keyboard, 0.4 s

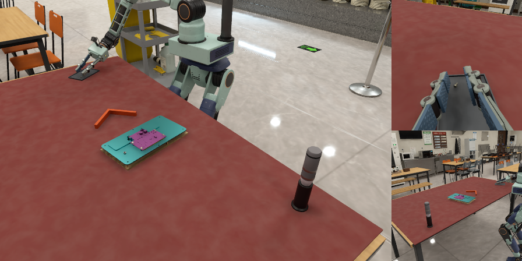R -626 633 1528, -46 38 -81, -89 -28 37, 28. Base. Camera 671, 0 56 83, 100 1 0

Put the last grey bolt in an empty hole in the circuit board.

> d1 f1 s1 k6 e11 l5 x1
